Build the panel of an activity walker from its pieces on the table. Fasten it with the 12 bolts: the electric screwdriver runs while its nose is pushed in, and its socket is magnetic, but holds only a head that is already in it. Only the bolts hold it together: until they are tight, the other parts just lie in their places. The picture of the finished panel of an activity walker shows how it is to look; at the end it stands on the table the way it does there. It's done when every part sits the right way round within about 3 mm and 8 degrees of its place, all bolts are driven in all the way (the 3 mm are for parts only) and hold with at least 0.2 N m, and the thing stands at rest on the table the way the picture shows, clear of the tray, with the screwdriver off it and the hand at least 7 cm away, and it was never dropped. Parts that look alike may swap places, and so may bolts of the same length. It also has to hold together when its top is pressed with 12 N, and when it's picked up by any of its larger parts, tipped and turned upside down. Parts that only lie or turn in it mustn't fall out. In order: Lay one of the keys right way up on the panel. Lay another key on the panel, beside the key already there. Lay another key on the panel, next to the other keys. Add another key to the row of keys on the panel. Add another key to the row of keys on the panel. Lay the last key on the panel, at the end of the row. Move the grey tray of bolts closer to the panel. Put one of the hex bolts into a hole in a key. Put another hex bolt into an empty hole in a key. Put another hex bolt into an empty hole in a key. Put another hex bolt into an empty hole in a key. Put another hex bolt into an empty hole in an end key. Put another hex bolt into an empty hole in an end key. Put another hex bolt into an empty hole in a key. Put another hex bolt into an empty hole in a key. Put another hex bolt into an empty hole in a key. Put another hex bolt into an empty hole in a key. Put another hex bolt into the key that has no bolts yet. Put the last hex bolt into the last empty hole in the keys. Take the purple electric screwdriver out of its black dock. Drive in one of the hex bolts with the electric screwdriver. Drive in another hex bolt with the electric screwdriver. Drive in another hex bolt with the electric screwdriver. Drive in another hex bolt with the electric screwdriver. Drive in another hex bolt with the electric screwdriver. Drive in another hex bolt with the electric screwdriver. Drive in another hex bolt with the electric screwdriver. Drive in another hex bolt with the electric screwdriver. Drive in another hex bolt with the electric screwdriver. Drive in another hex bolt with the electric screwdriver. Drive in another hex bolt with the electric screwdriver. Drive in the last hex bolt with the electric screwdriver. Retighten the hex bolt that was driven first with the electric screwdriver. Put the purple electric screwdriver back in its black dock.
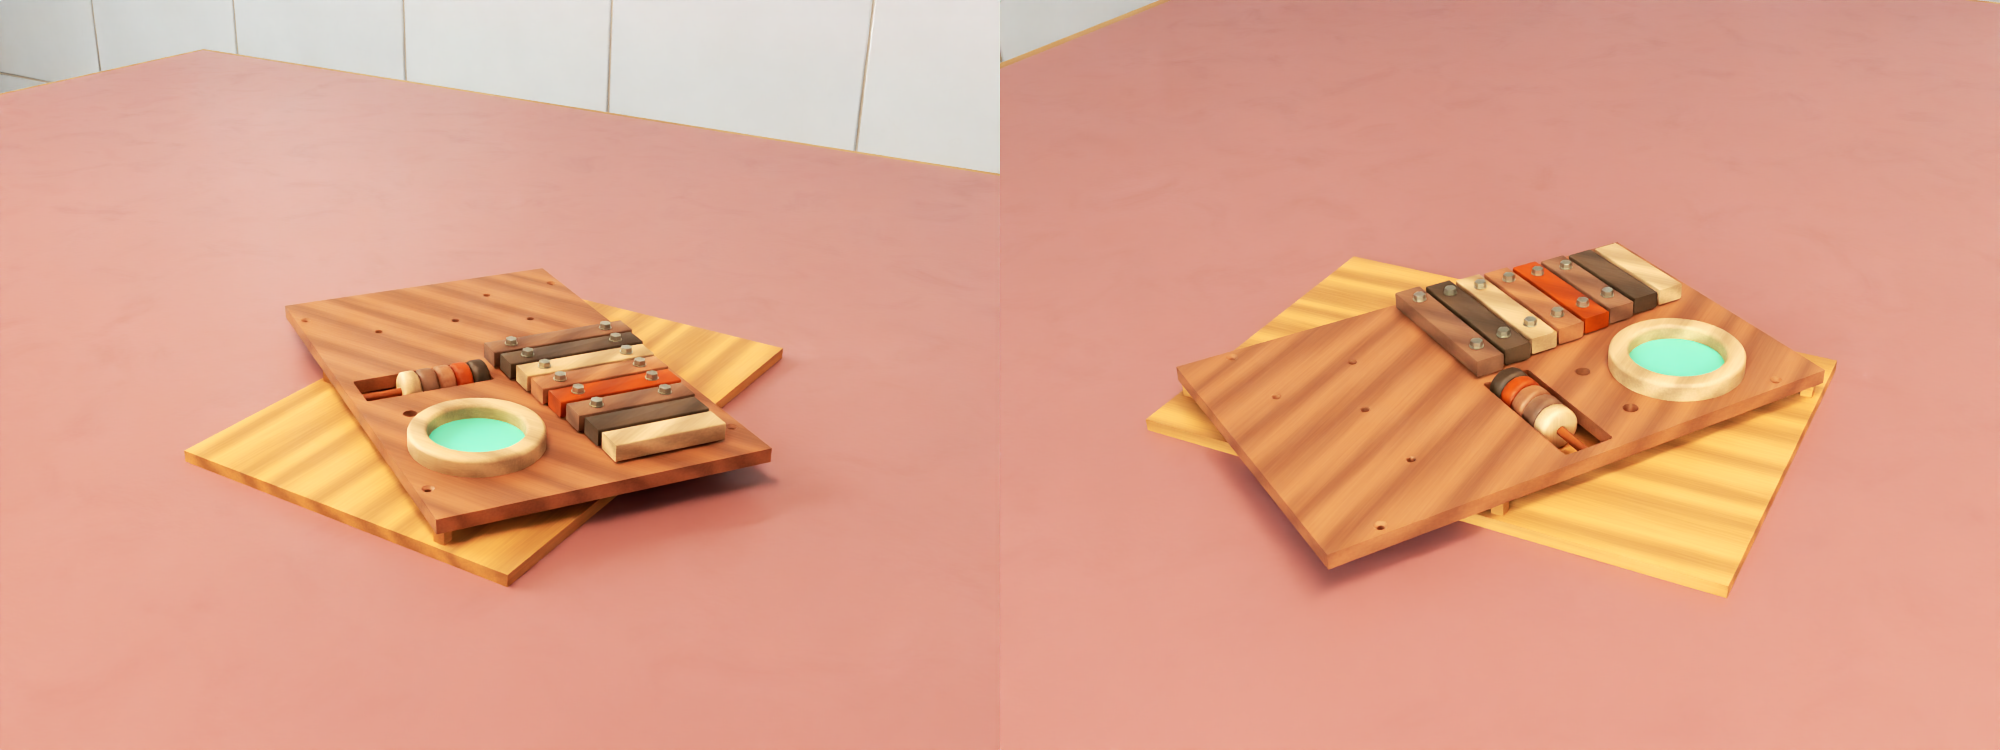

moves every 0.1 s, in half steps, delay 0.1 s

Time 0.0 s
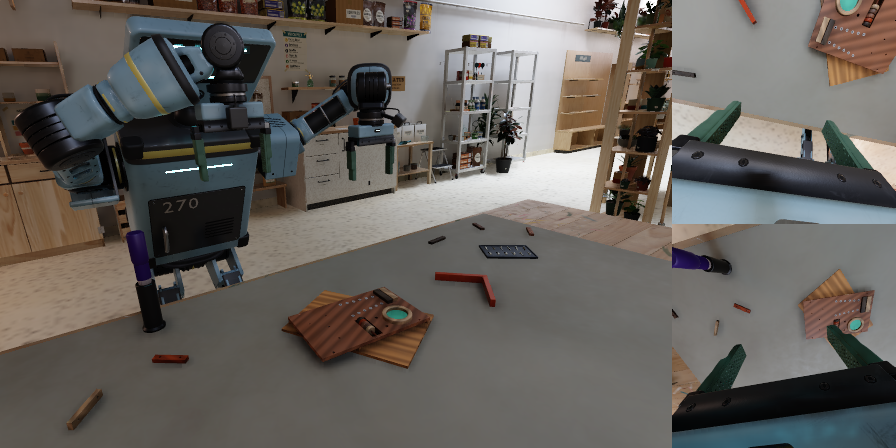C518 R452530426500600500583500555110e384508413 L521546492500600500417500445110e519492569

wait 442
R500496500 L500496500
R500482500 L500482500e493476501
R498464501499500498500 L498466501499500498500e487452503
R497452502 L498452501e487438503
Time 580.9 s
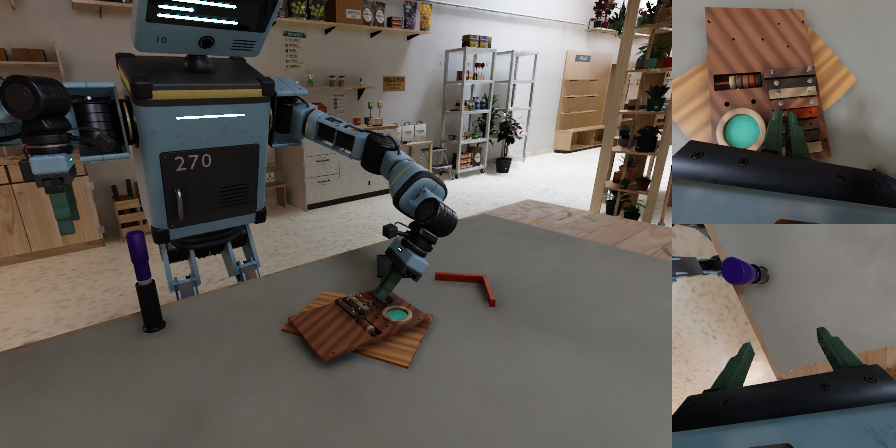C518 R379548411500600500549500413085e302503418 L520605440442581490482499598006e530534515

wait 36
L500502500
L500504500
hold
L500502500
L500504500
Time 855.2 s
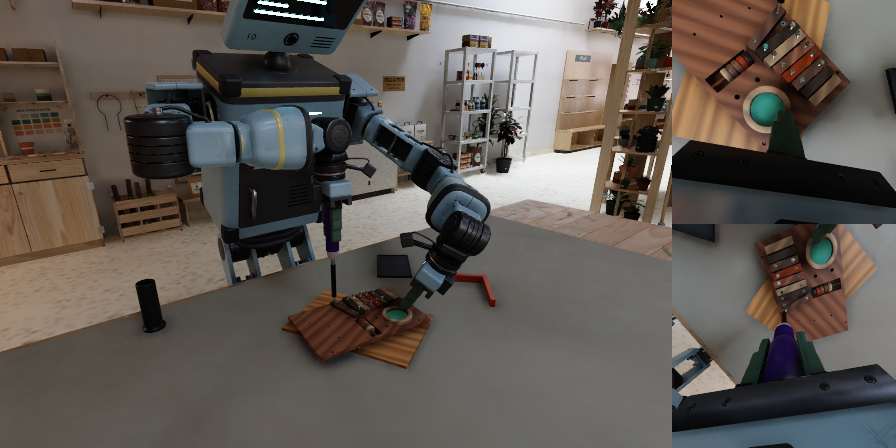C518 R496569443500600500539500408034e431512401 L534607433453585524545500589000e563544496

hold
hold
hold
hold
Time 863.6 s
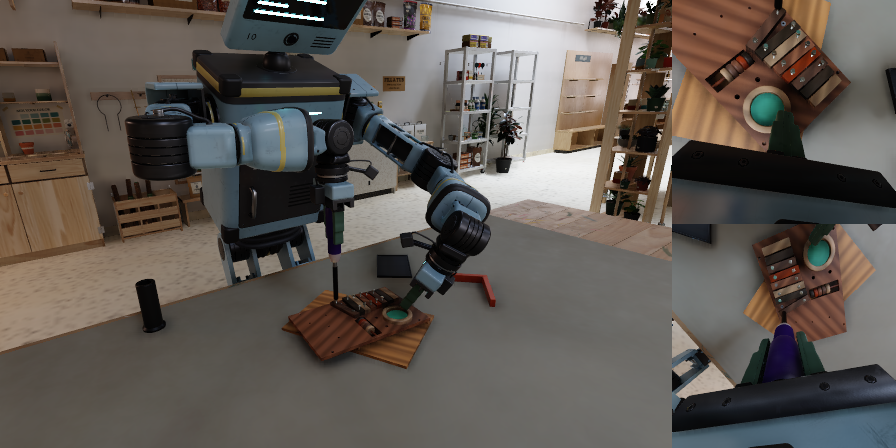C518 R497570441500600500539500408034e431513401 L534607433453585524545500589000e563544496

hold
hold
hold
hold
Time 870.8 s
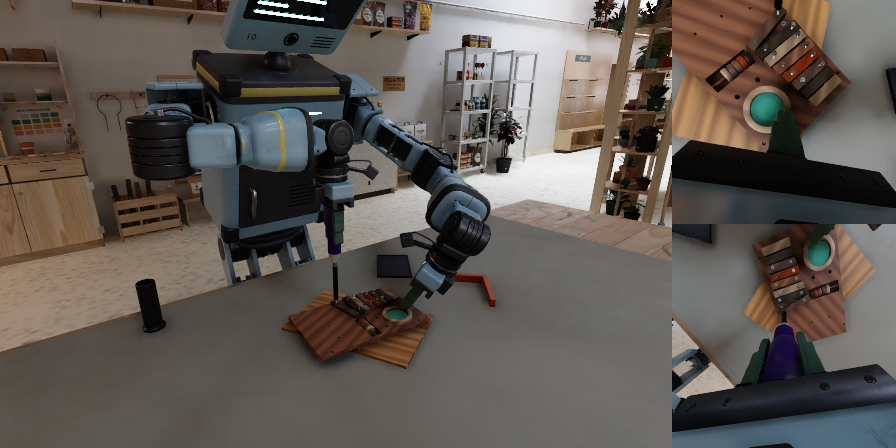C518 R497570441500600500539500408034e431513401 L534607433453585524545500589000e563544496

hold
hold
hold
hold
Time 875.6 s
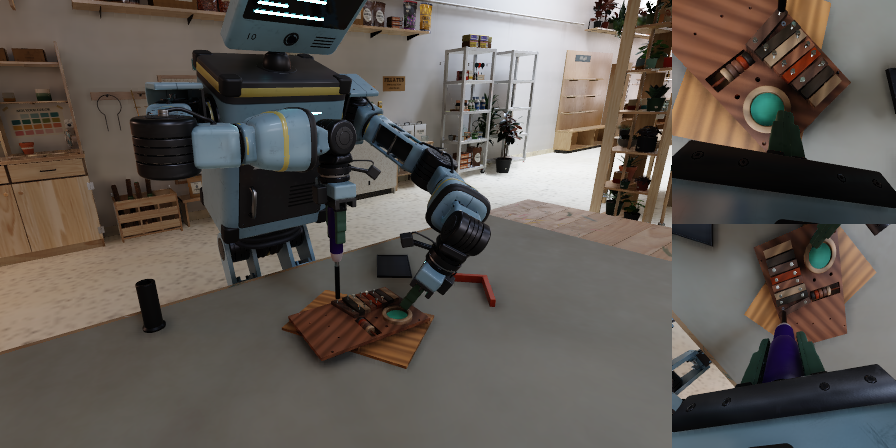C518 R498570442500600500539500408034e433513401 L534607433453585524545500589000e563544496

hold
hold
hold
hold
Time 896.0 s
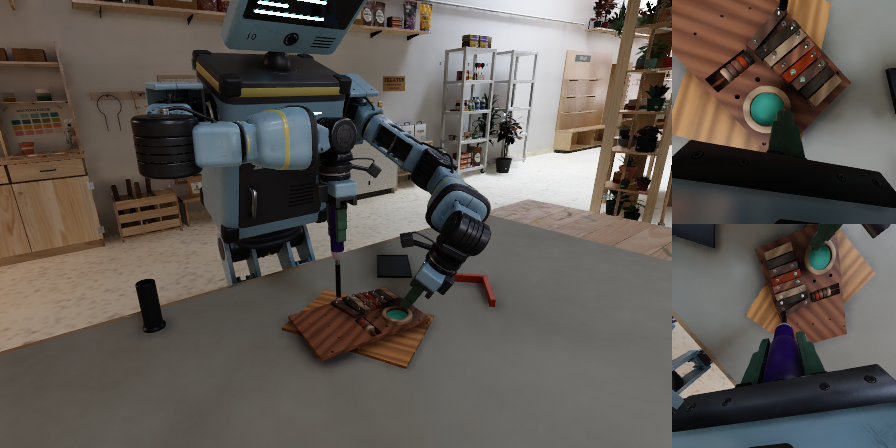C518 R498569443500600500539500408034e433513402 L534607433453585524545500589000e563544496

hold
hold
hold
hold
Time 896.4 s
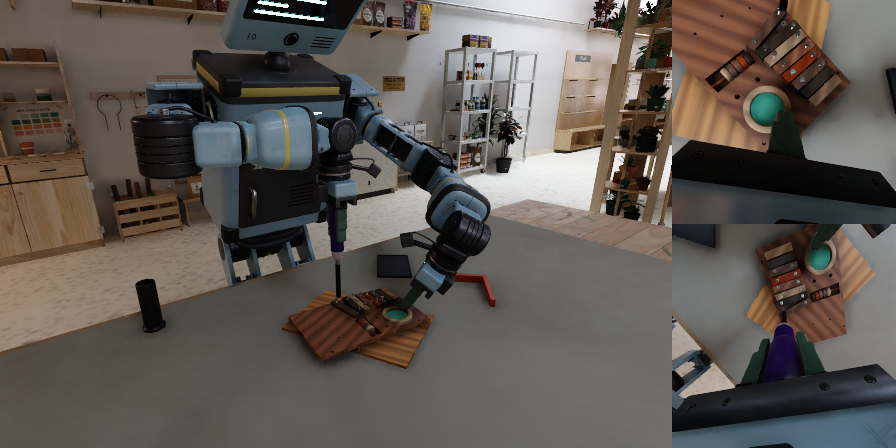C518 R498569443500600500539500408034e433513402 L534607433453585524545500589000e563544496

hold
hold
hold
hold
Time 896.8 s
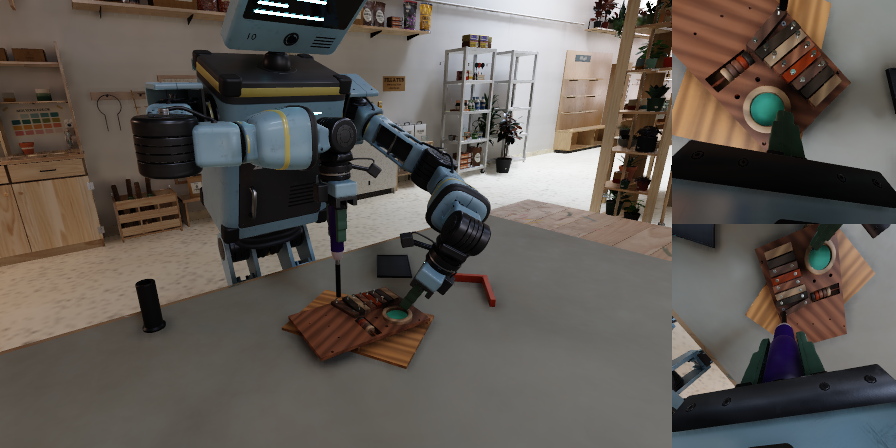C518 R498569443500600500539500408034e433513402 L534607433453585524545500589000e563544496

hold
hold
hold
hold
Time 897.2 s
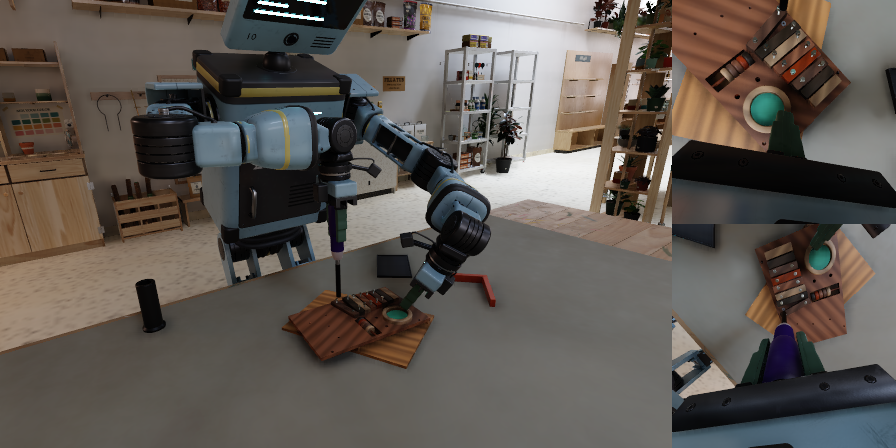C518 R498569443500600500539500408034e433513402 L534607433453585524545500589000e563544496

hold
hold
hold
hold
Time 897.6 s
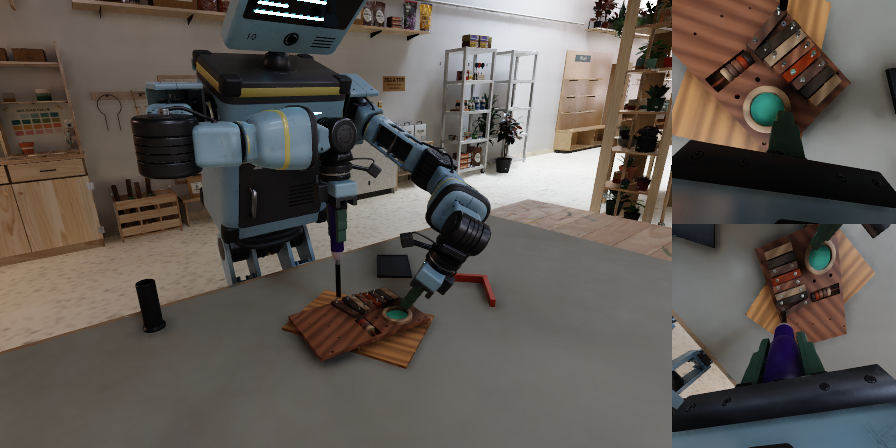C518 R498569443500600500539500408034e433513402 L534607433453585524545500589000e563544496

hold
hold
hold
hold
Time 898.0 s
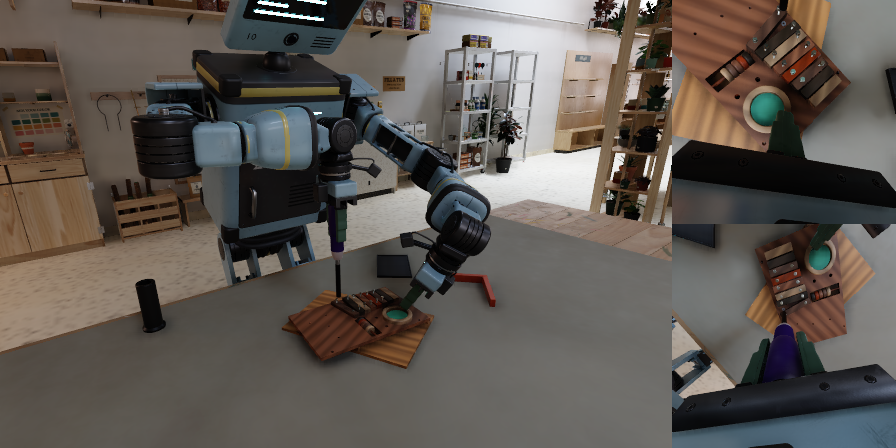C518 R498569443500600500539500408034e433513402 L534607433453585524545500589000e563544496

hold
hold
hold
hold
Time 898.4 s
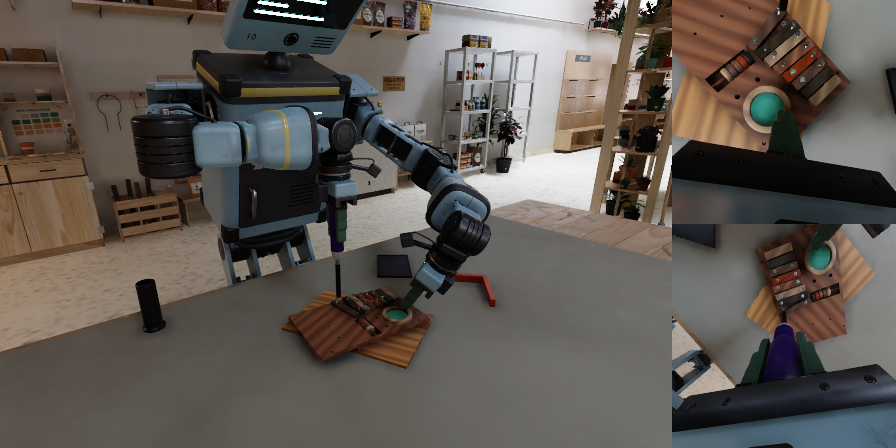C518 R498569443500600500539500408034e433513402 L534607433453585524545500589000e563544496

hold
hold
hold
hold
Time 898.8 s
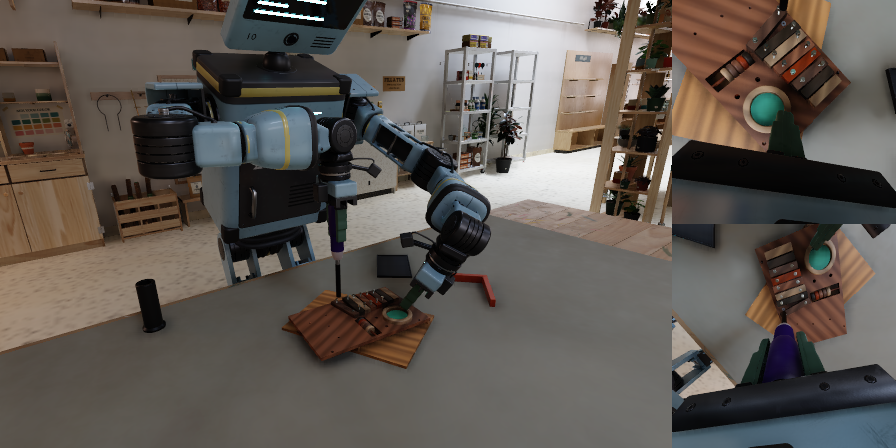C518 R498569443500600500539500408034e433513402 L534607433453585524545500589000e563544496

hold
hold
hold
hold
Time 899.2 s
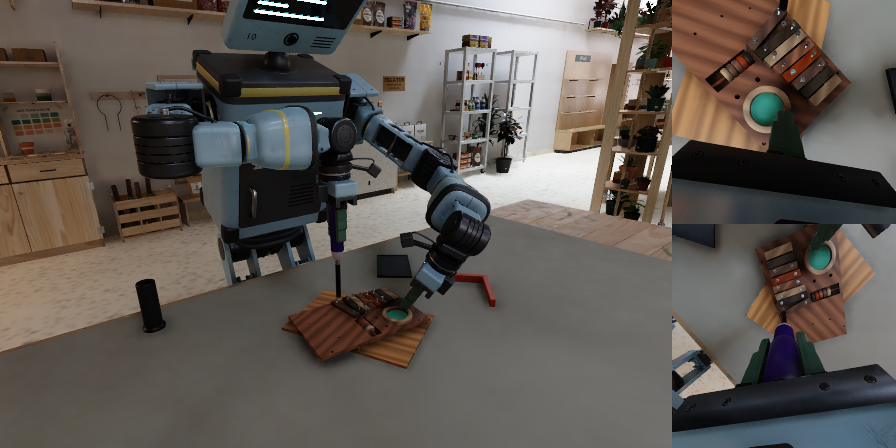C518 R498569443500600500539500408034e433513402 L534607433453585524545500589000e563544496

hold
hold
hold
hold
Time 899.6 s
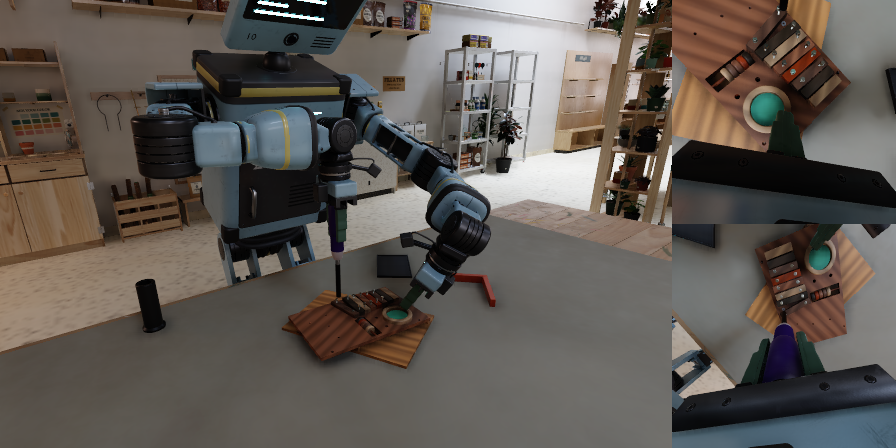C518 R498569443500600500539500408034e433513402 L534607433453585524545500589000e563544496

hold
hold
hold
hold
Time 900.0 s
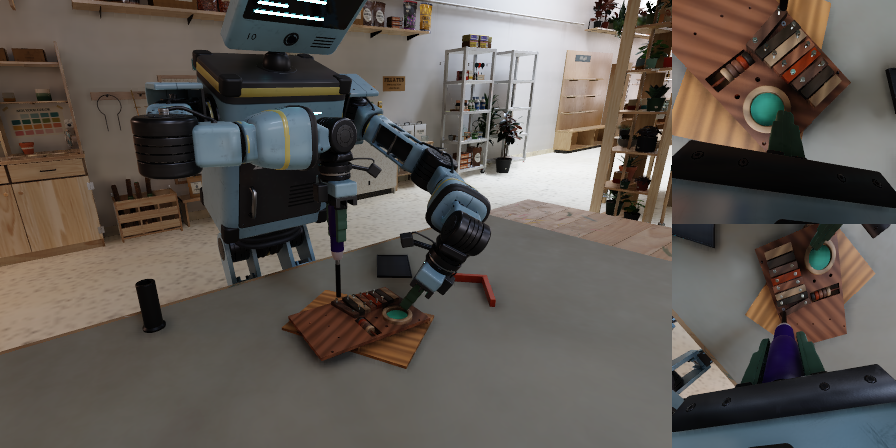C518 R498569443500600500539500408034e433513402 L534607433453585524545500589000e563544496

hold
hold
hold
hold
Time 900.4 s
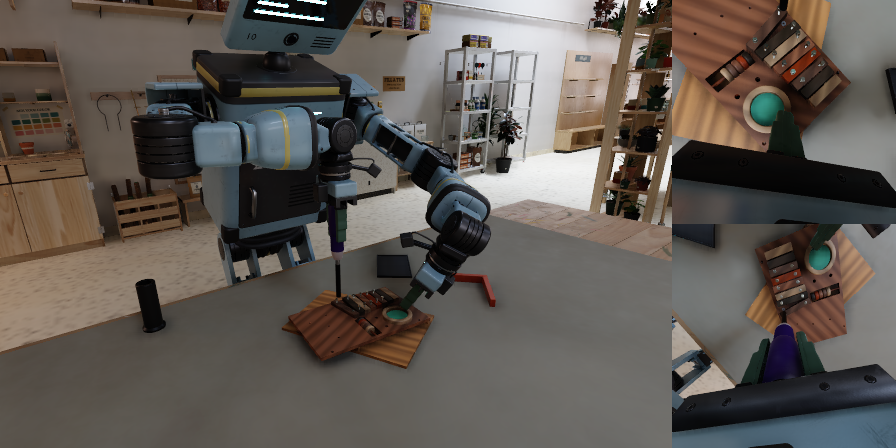C518 R498569443500600500539500408034e433513402 L534607433453585524545500589000e563544496

hold
hold
hold
hold
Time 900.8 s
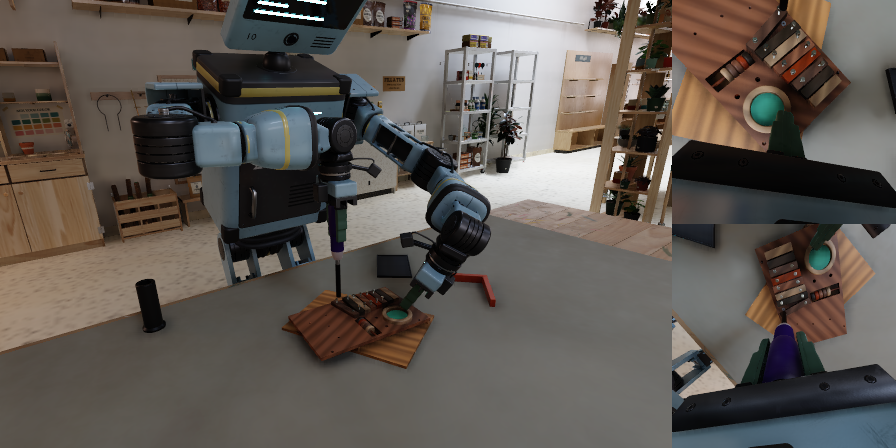C518 R498569443500600500539500408034e433513402 L534607433453585524545500589000e563544496

hold
hold
hold
hold
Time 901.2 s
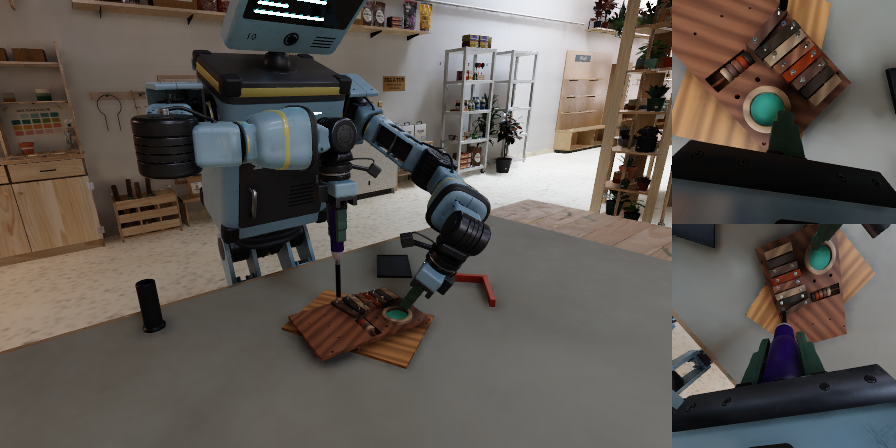C518 R498569443500600500539500408034e433513402 L534607433453585524545500589000e563544496

hold
hold
hold
hold
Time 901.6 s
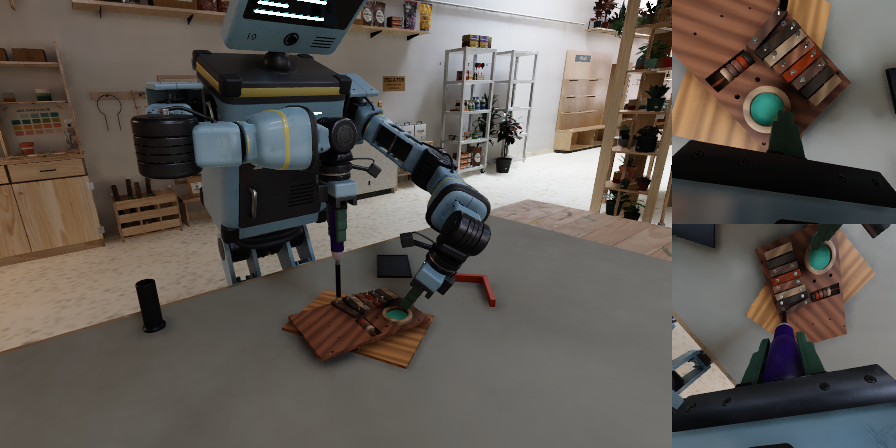C518 R498569443500600500539500408034e433513402 L534607433453585524545500589000e563544496

hold
hold
hold
hold
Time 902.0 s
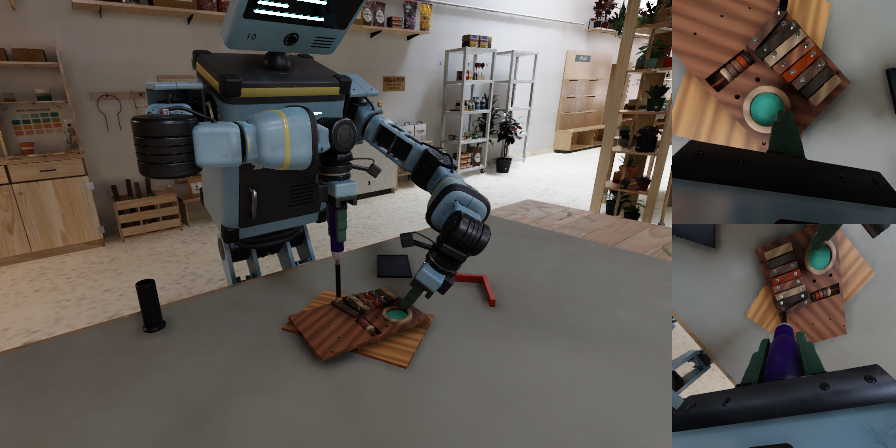C518 R498569443500600500539500408034e433513402 L534607433453585524545500589000e563544496

hold
hold
hold
hold
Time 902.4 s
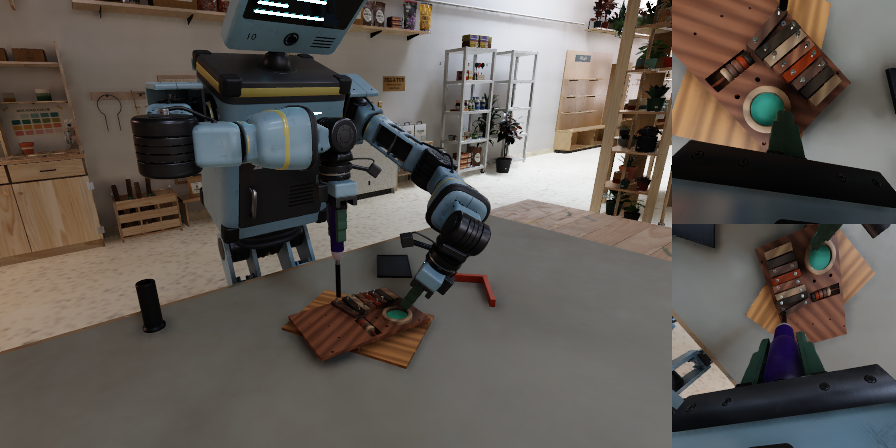C518 R498569443500600500539500408034e433513402 L534607433453585524545500589000e563544496

hold
hold
hold
hold
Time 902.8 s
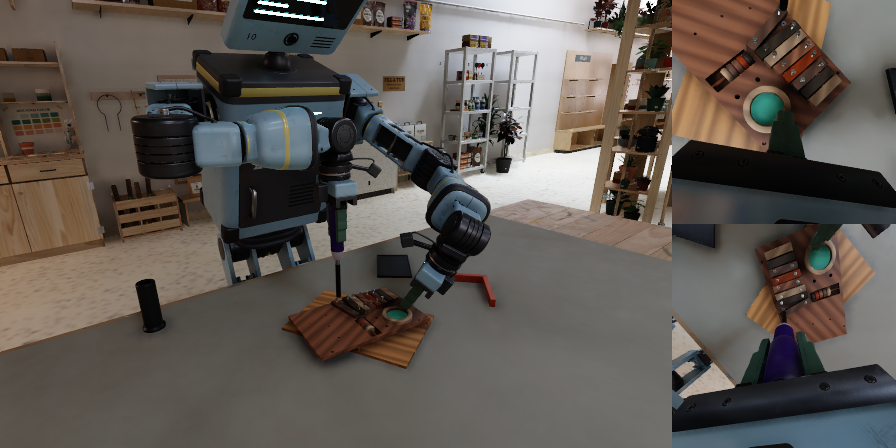C518 R498569443500600500539500408034e433513402 L534607433453585524545500589000e563544496

hold
hold
hold
hold
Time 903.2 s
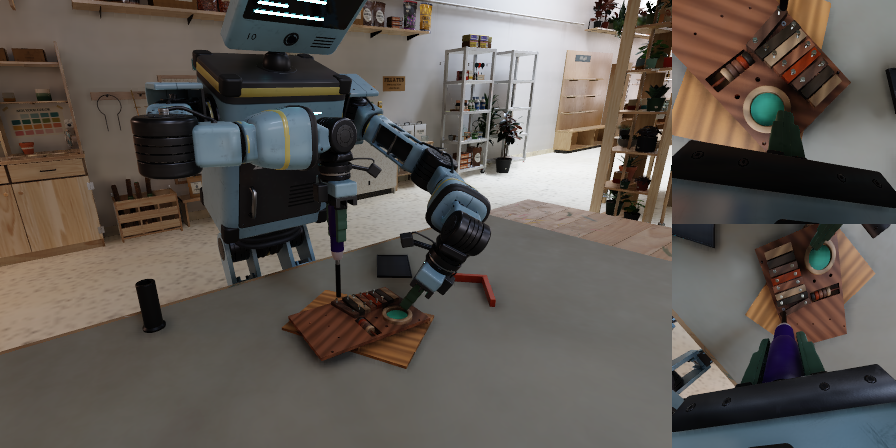C518 R498569443500600500539500408034e433513402 L534607433453585524545500589000e563544496

hold
hold
hold
hold
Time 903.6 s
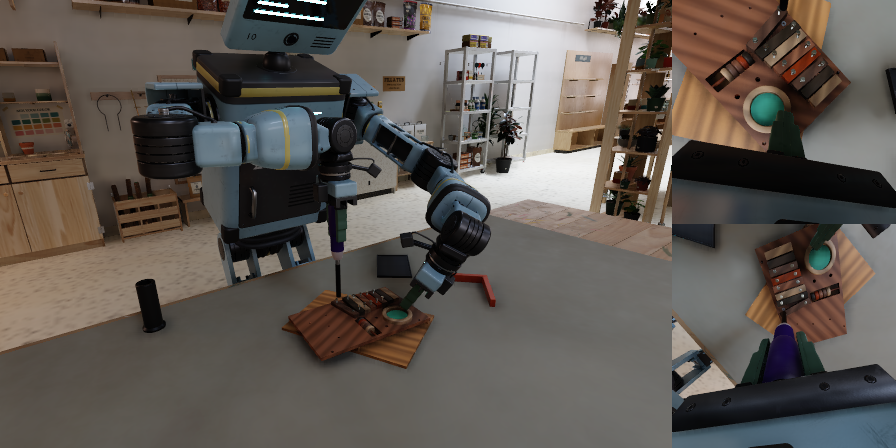C518 R498569443500600500539500408034e433513402 L534607433453585524545500589000e563544496

hold
hold
hold
hold
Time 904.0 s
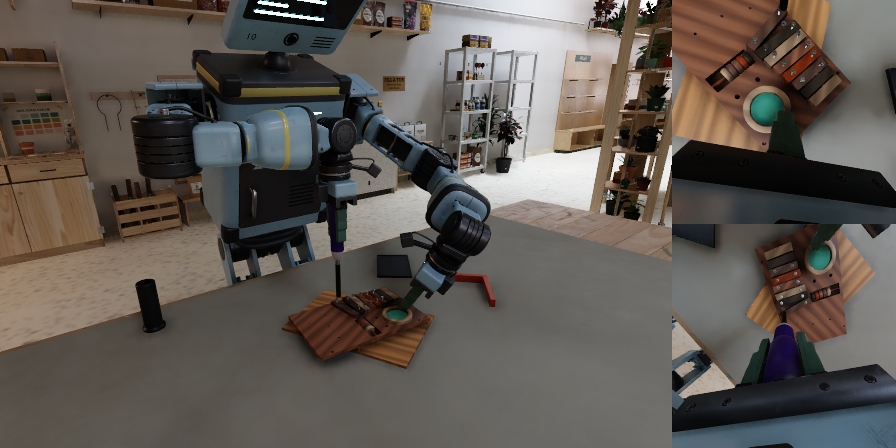C518 R498569443500600500539500408034e433513402 L534607433453585524545500589000e563544496

hold
hold
hold
hold
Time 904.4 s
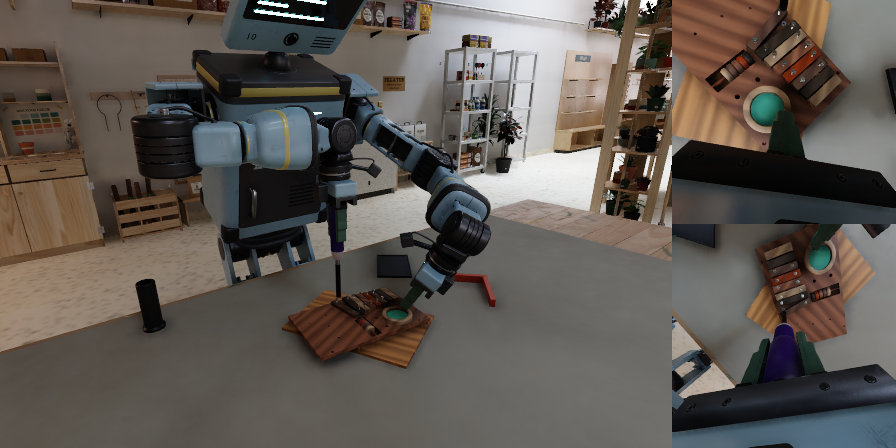C518 R498569443500600500539500408034e433513402 L534607433453585524545500589000e563544496

hold
hold
hold
hold
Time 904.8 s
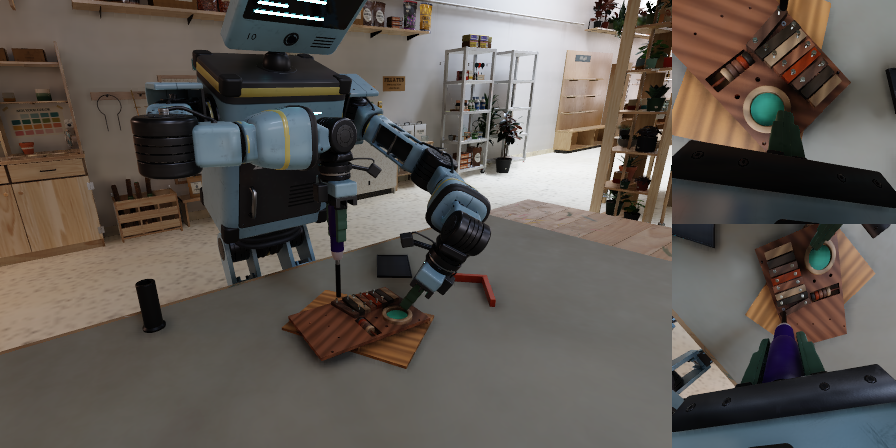C518 R498569443500600500539500408034e433513402 L534607433453585524545500589000e563544496

hold
hold
hold
hold
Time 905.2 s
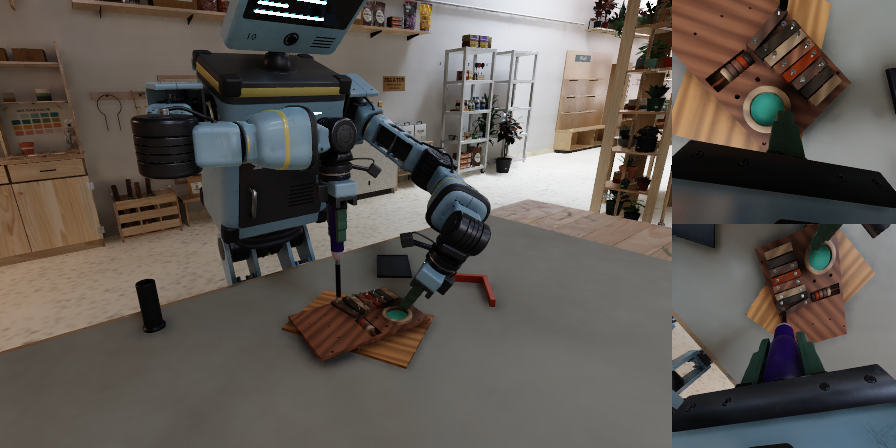C518 R498569443500600500539500408034e433513402 L534607433453585524545500589000e563544496

hold
hold
hold
hold
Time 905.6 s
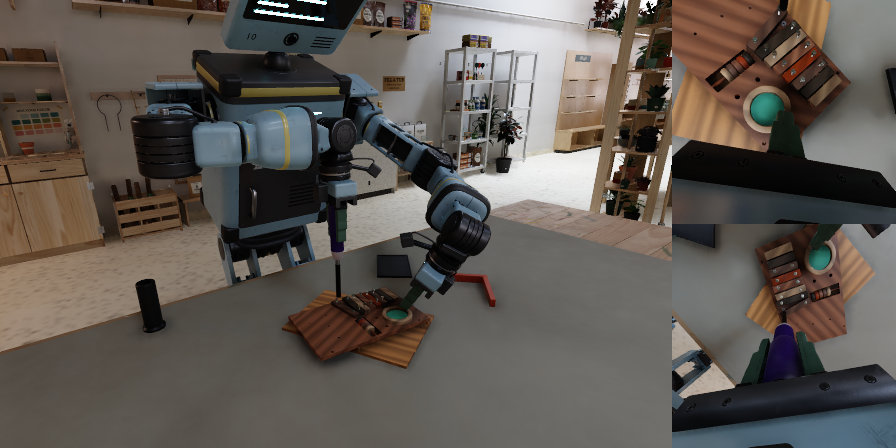C518 R498569443500600500539500408034e433513402 L534607433453585524545500589000e563544496

hold
hold
hold
hold
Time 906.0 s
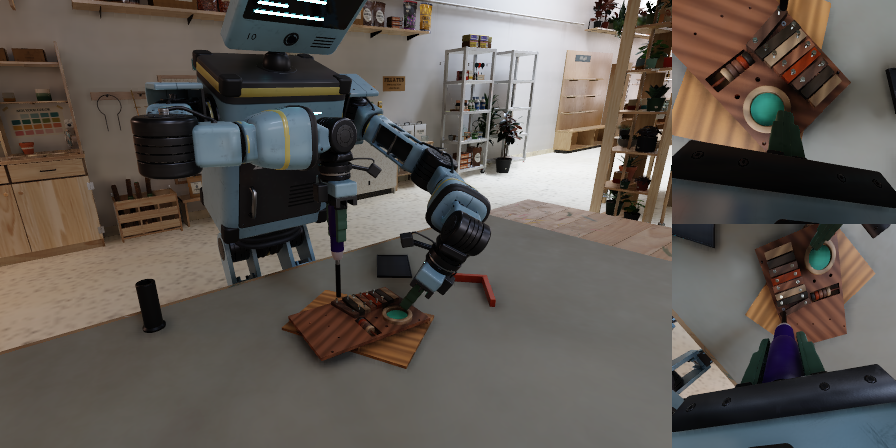C518 R498569443500600500539500408034e433513402 L534607433453585524545500589000e563544496

hold
hold
hold
hold
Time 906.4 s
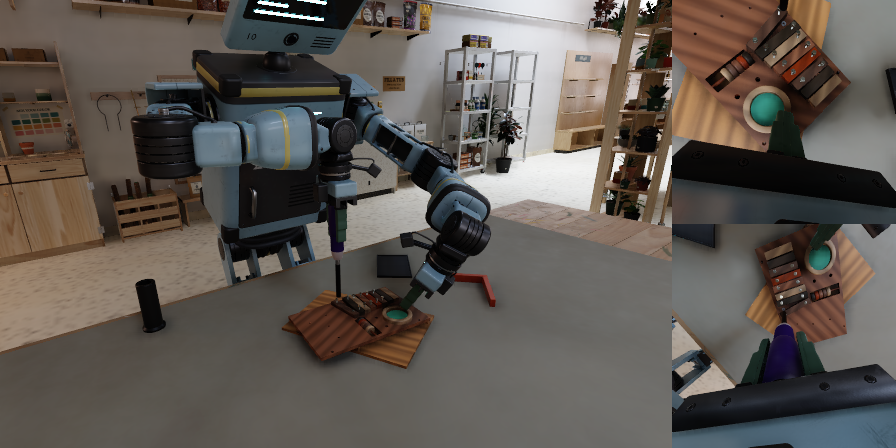C518 R498569443500600500539500408034e433513402 L534607433453585524545500589000e563544496

hold
hold
hold
hold
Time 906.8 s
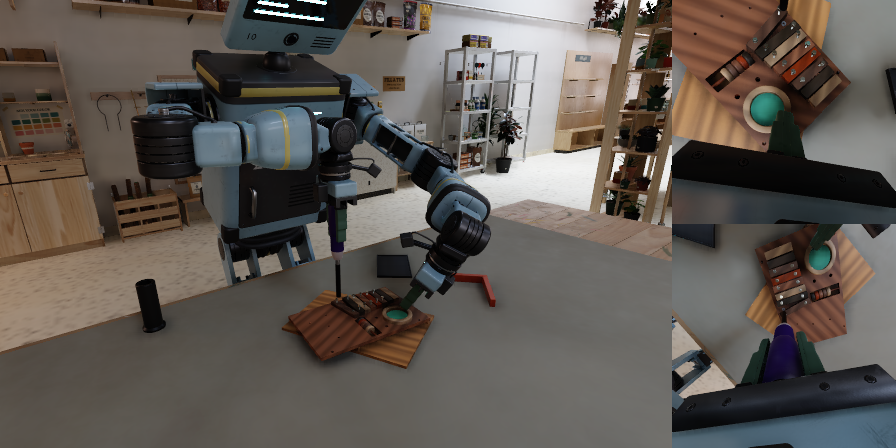C518 R498569443500600500539500408034e433513402 L534607433453585524545500589000e563544496

hold
hold
hold
hold
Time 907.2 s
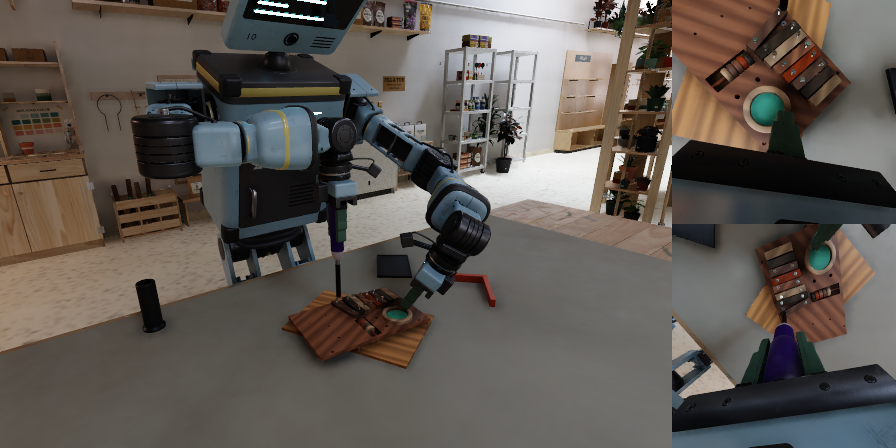C518 R498569443500600500539500408034e433513402 L534607433453585524545500589000e563544496

hold
hold
hold
hold
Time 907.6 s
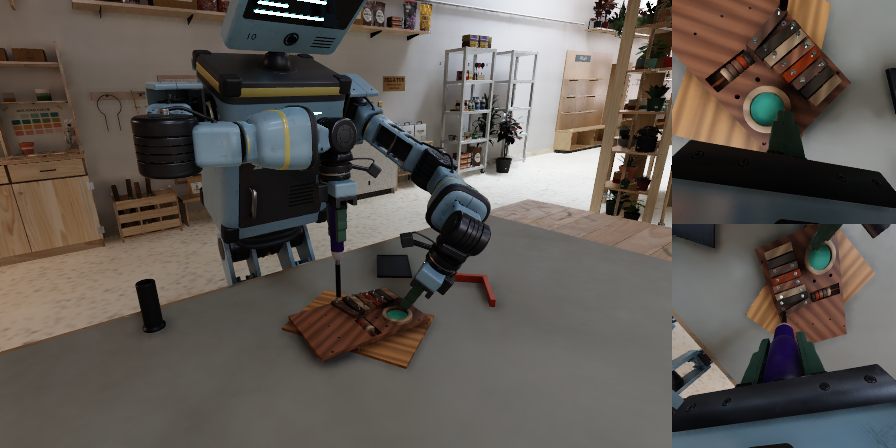C518 R498569443500600500539500408034e433513402 L534607433453585524545500589000e563544496

hold
hold
hold
hold
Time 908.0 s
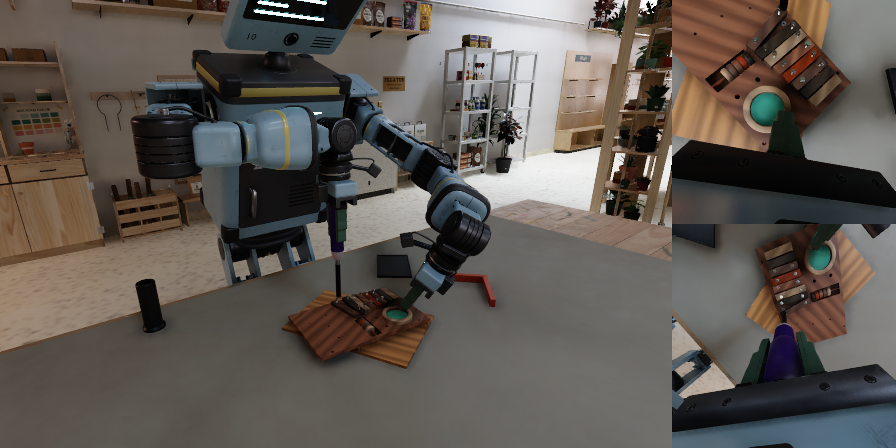C518 R498569443500600500539500408034e433513402 L534607433453585524545500589000e563544496

hold
hold
hold
hold
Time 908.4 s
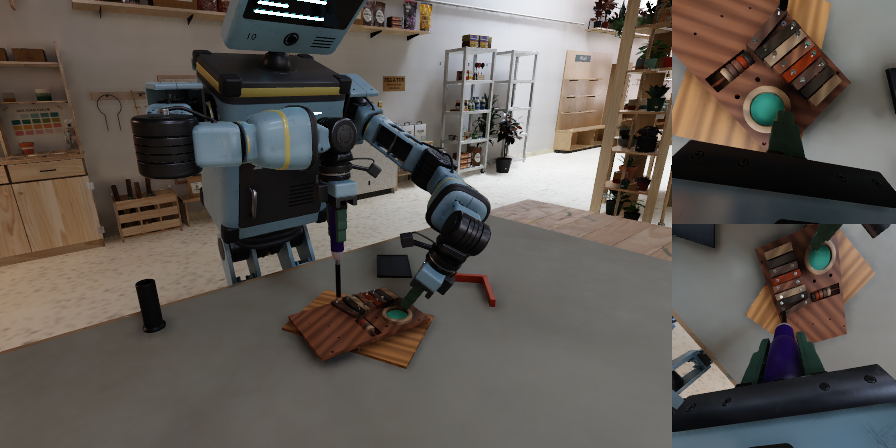C518 R498569443500600500539500408034e433513402 L534607433453585524545500589000e563544496

hold
hold
hold
hold
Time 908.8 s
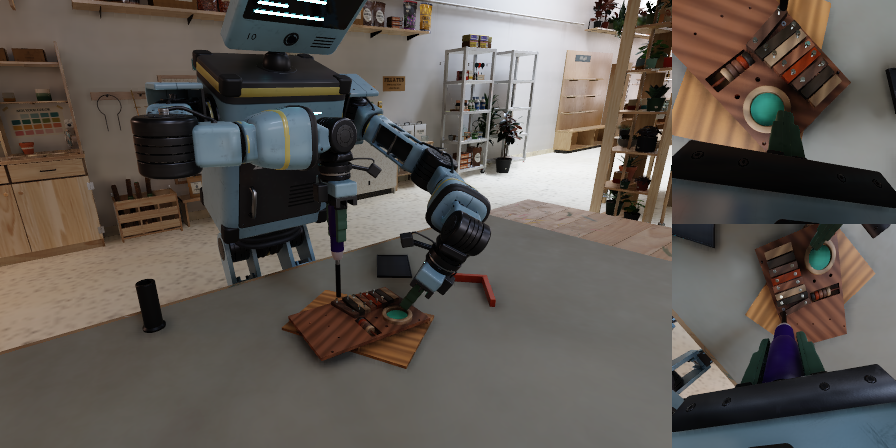C518 R498569443500600500539500408034e433513402 L534607433453585524545500589000e563544496

hold
hold
hold
hold
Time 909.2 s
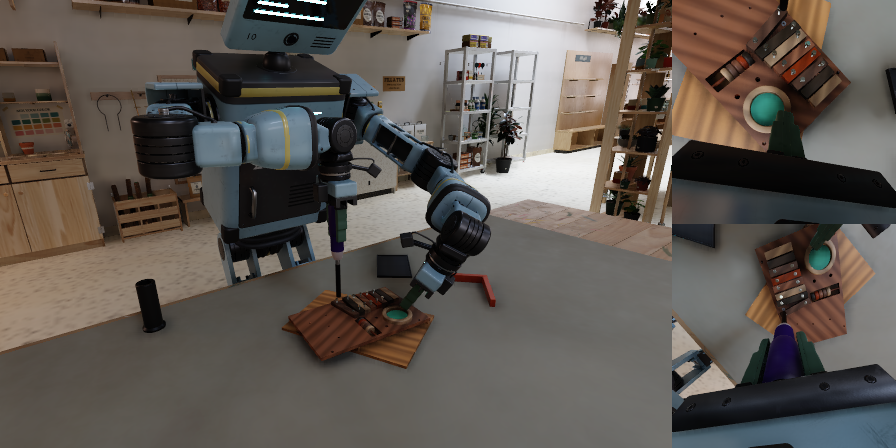C518 R498569443500600500539500408034e433513402 L534607433453585524545500589000e563544496

hold
hold
hold
hold
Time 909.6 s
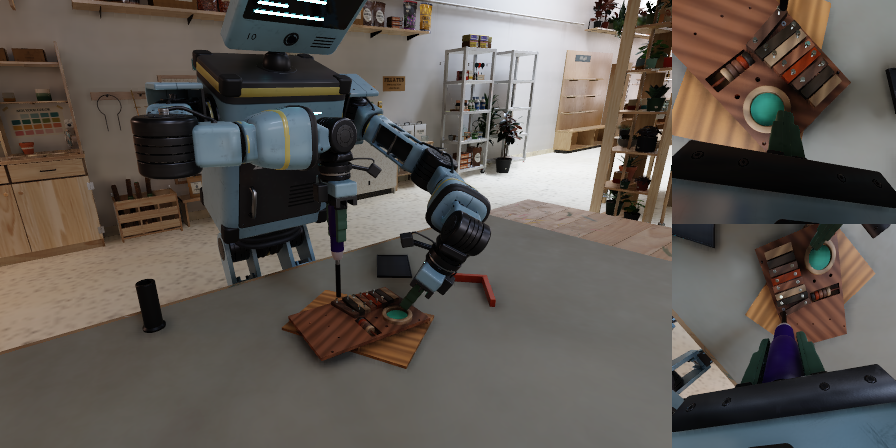C518 R498569443500600500539500408034e433513402 L534607433453585524545500589000e563544496

hold
hold
hold
hold
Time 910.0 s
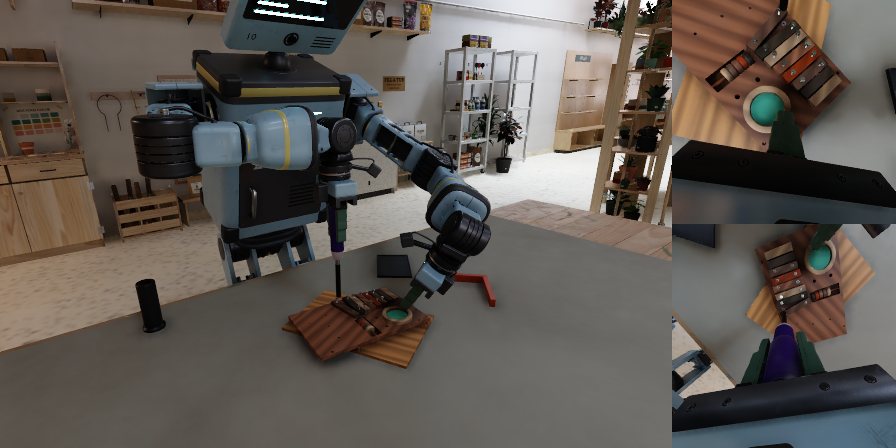C518 R498569443500600500539500408034e433513402 L534607433453585524545500589000e563544496

hold
hold
hold
hold
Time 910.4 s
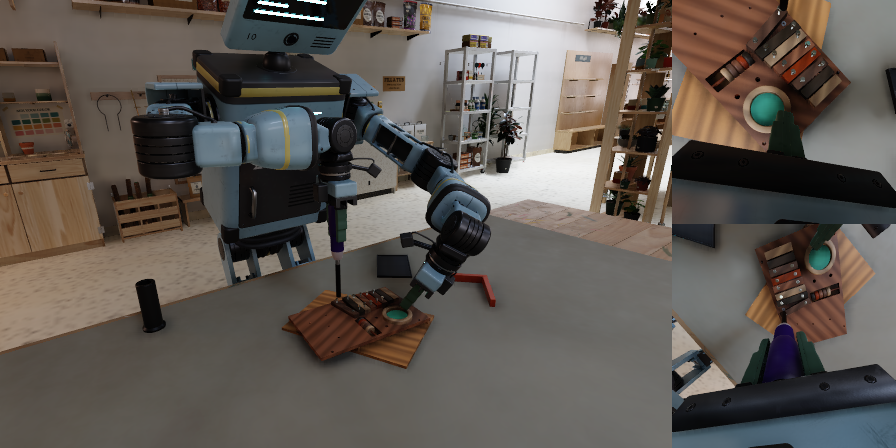C518 R498569443500600500539500408034e433513402 L534607433453585524545500589000e563544496

R499500496
R494500492
R490498487
R489498486
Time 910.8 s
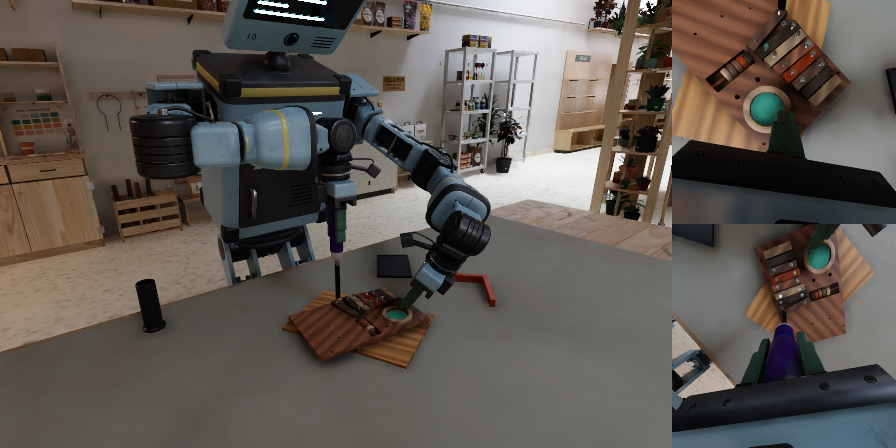C518 R497569442500600500539500408034e431513401 L534607433453585524545500589000e563544496

R489498486
R493500488
hold
R500498497
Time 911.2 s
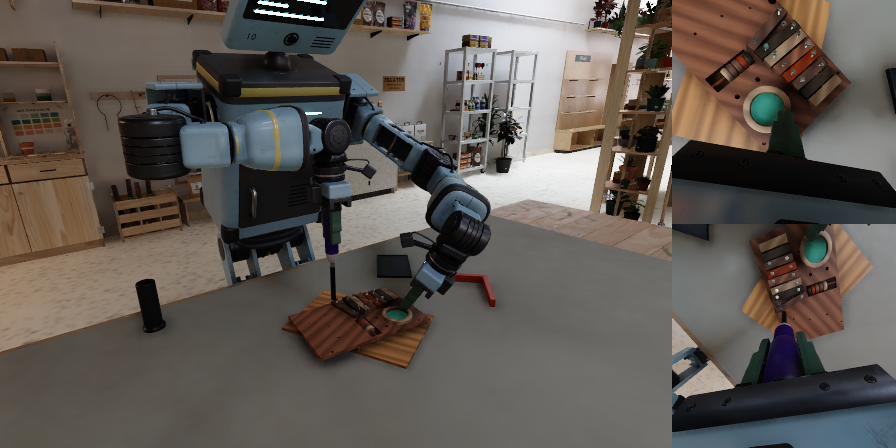C518 R495569439500600500539500408034e429513400 L534607433453585524545500589000e563544496

hold
hold
hold
hold
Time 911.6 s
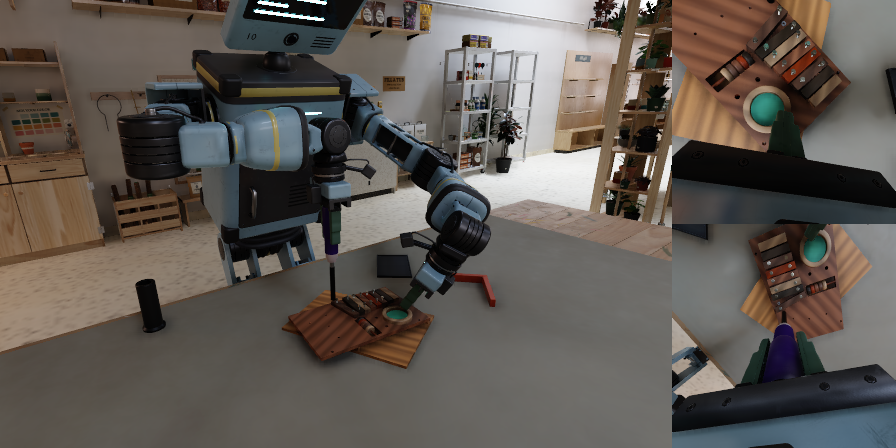C518 R495569439500600500539500408034e429512400 L534607433453585524545500589000e563544496

hold
hold
hold
hold
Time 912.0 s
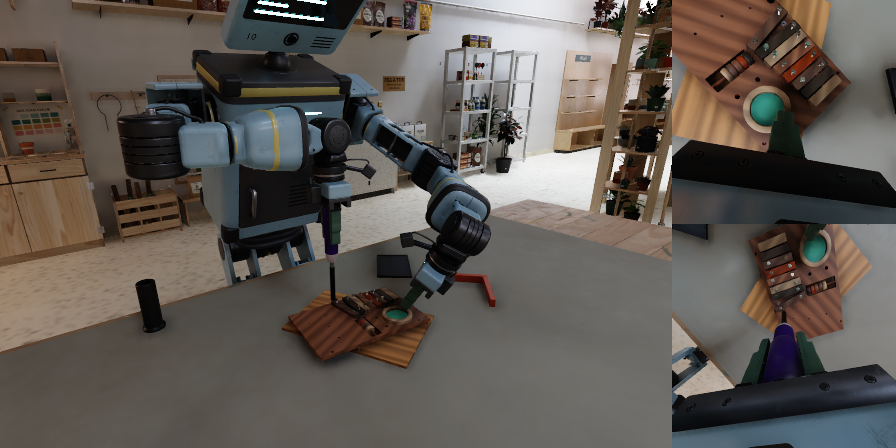C518 R495569439500600500539500408034e429512400 L534607433453585524545500589000e563544496

hold
hold
hold
hold
